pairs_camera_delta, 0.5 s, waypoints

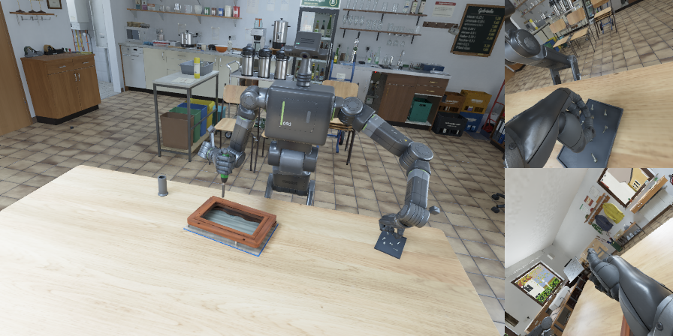R -43 -26 1131, 94 16 -31, -34 27 -90, 0, tips 54 100 78, 22 48 78, 5 43 74, -11 41 73, -29 44 74. L 565 273 1217, 13 85 51, 23 47 -85, 0, tips 18 -41 105, 19 -54 107, 6 -45 63, -10 -43 56, -22 -42 51. Base. Camera 779, 7 -89 -45

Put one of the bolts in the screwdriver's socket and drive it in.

R: position x=+0 y=+0 z=+0 rotation rx=+0.2 ry=+0.5 rz=+0.5 thumb thumb_x=+0 thumb_y=+0 thumb_z=+0 index index_x=+0 index_y=+0 index_z=-3 middle middle_x=+0 middle_y=+1 middle_z=-4 ring ring_x=+0 ring_y=+2 ring_z=-2 little little_x=+0 little_y=+0 little_z=-1 | L: position x=+0 y=+1 z=+1 rotation rx=+0.5 ry=-0.4 rz=-0.2 thumb thumb_x=+1 thumb_y=-6 thumb_z=-3 index index_x=+1 index_y=+4 index_z=-3 middle middle_x=+0 middle_y=+0 middle_z=+0 ring ring_x=+0 ring_y=+1 ring_z=+0 little little_x=+0 little_y=+0 little_z=+0 | base forward=+0 left=+0 turn_left=+0.0
